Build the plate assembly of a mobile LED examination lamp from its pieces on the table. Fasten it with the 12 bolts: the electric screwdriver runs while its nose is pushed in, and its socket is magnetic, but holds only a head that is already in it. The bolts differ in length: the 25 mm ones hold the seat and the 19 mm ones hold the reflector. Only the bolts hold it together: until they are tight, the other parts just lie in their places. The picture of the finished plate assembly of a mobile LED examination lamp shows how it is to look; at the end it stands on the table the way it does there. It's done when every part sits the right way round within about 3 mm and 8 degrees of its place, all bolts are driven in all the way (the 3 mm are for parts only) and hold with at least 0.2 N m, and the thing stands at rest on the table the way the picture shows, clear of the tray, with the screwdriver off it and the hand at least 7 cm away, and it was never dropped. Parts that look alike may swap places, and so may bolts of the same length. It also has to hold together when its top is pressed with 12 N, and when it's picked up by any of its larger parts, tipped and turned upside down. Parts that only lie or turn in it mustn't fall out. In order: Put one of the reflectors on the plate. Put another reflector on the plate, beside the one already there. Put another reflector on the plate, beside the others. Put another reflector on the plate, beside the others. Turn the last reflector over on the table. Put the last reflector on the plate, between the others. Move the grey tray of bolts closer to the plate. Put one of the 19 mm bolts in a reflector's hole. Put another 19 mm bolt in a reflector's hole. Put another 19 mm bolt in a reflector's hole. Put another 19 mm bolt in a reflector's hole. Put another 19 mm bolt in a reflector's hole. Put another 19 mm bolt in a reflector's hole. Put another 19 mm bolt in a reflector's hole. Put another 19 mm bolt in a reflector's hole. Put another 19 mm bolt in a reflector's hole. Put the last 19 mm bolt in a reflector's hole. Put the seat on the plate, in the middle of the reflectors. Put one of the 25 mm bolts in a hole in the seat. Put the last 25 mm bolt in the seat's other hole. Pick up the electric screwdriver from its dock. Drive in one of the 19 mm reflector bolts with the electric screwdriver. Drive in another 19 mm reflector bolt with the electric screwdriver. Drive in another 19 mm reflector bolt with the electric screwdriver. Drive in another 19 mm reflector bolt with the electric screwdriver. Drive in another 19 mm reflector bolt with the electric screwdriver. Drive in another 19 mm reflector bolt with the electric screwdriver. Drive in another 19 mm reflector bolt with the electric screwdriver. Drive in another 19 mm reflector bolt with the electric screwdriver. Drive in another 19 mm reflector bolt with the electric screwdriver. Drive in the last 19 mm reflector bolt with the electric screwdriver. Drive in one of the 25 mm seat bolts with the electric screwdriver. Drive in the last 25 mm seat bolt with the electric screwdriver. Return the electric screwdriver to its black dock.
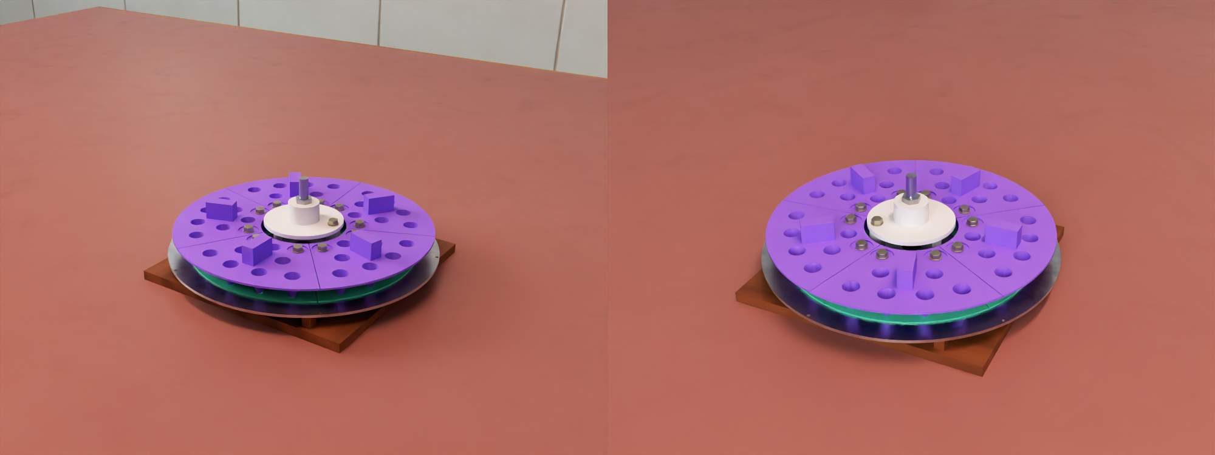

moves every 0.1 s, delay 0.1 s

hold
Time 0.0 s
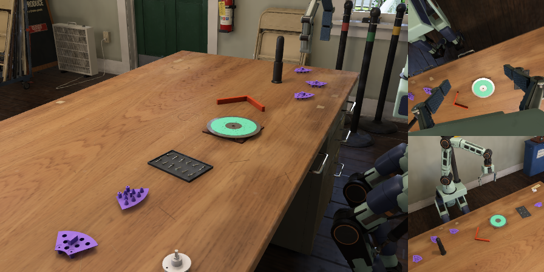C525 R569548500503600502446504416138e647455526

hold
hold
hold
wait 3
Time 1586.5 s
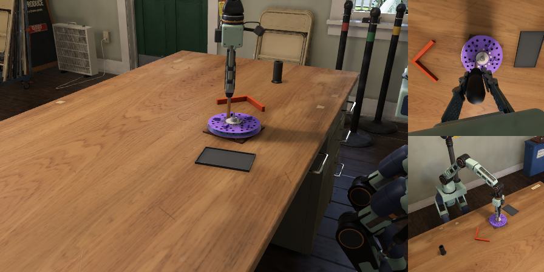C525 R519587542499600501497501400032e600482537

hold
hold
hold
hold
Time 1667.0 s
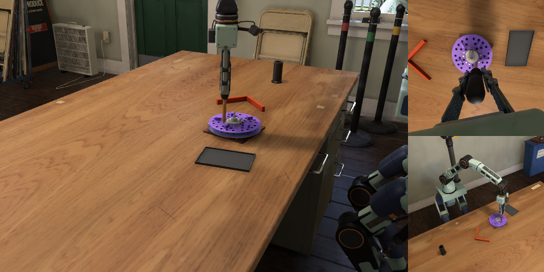C525 R514585533500600501496501400032e597486532

hold
hold
hold
hold
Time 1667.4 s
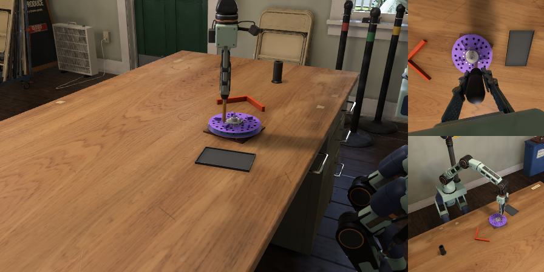C525 R514585533500600501496501400032e597486532

hold
hold
hold
hold
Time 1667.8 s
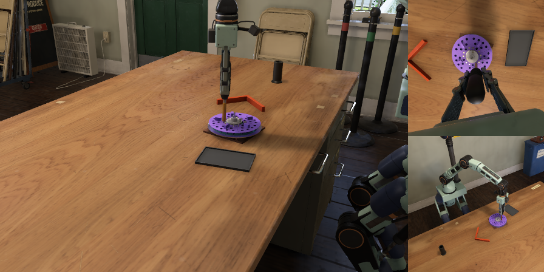C525 R514585533500600501496501400032e597486532

hold
hold
hold
hold
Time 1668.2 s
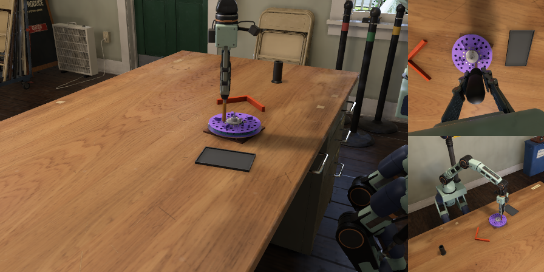C525 R514585533500600501496501400032e597486532

hold
hold
hold
hold
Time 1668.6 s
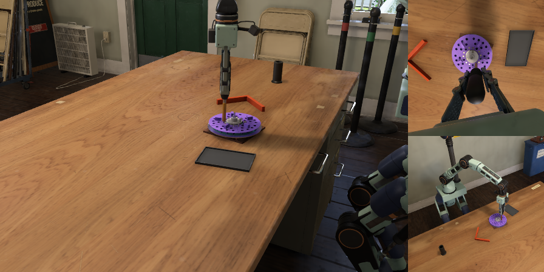C525 R514585533500600501496501400032e597486532

hold
hold
hold
hold
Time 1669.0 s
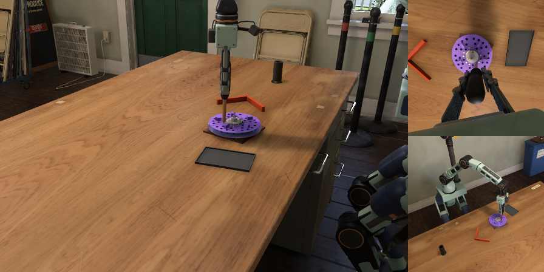C525 R514585533500600501496501400032e597486532

hold
hold
hold
hold
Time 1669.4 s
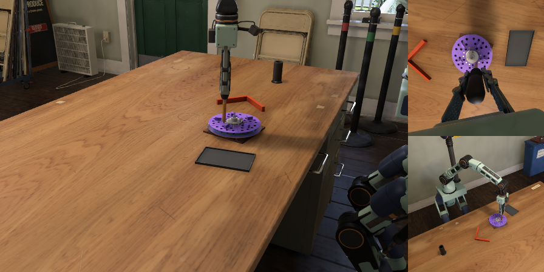C525 R514585533500600501496501400032e597486532

hold
hold
hold
hold
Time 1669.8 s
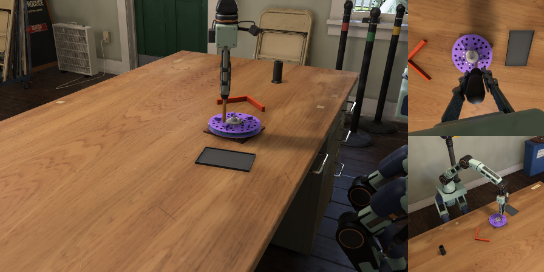C525 R514585533500600501496501400032e597486532

R500501500
R500503500
R500505500
R500506500
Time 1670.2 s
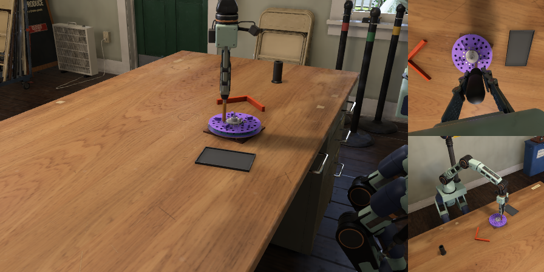C525 R514585533500600501496501400032e597486532

hold
R501505500
hold
hold
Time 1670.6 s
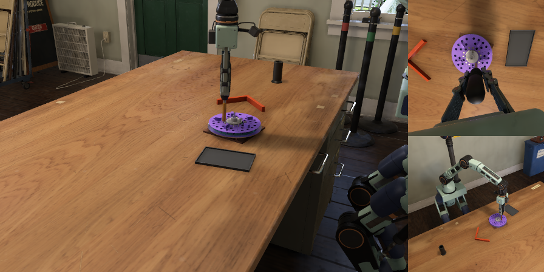C525 R515586533500600501496501400032e597486532

hold
hold
hold
R501505500
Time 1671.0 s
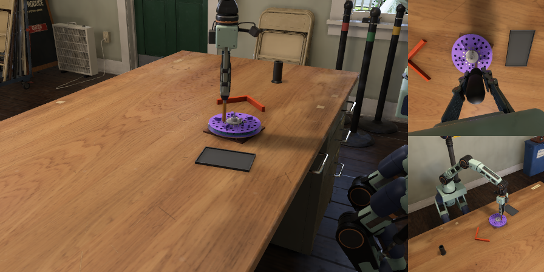C525 R515586533500600501496501400032e597486532

hold
hold
R500504500
hold
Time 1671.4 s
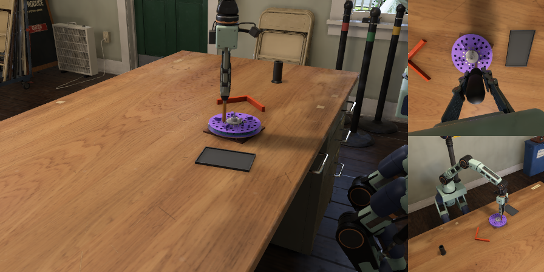C525 R515586533500600501496501400032e597486532

hold
hold
R500505500
hold
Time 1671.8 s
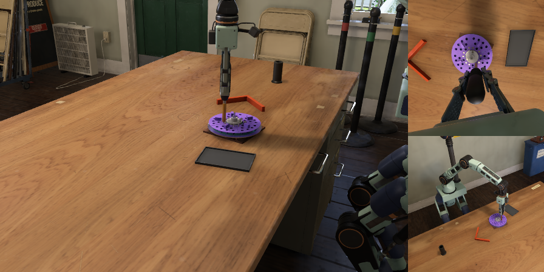C525 R514586533500600501496501400032e597486532

hold
hold
hold
hold
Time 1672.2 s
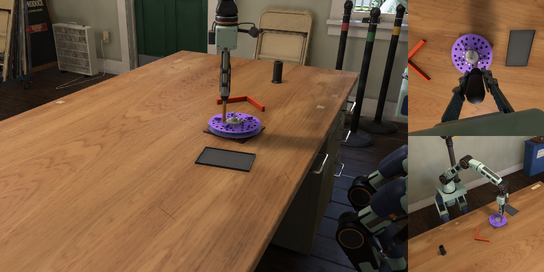C525 R514586533500600501496501400032e597486532

hold
R501505500
hold
hold
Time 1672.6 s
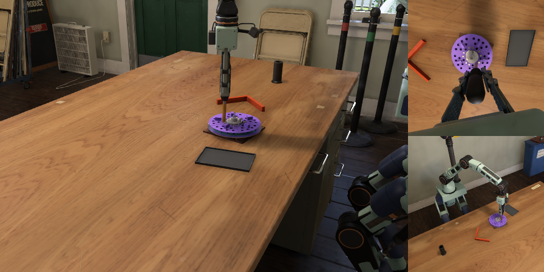C525 R515586533500600501496501400032e597486532

hold
R500504500
hold
hold
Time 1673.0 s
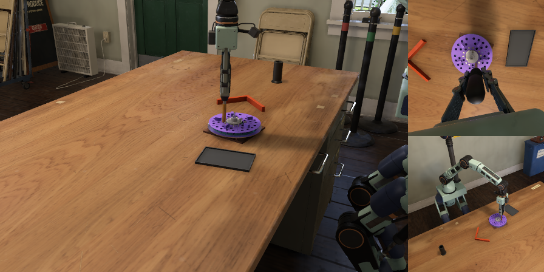C525 R514586533500600501496501400032e597486532

hold
hold
R500505500
hold
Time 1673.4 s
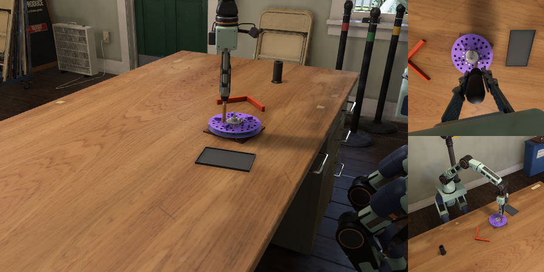C525 R514587533500600501496501400032e597486532

hold
hold
R501505500
hold
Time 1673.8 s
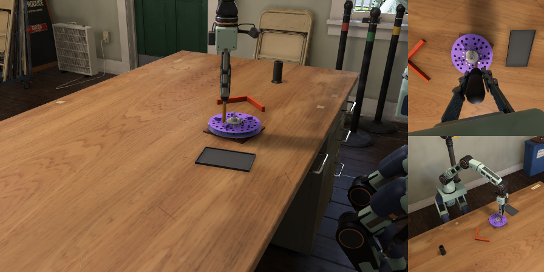C525 R514587533500600501496501400032e597486532

hold
hold
hold
hold
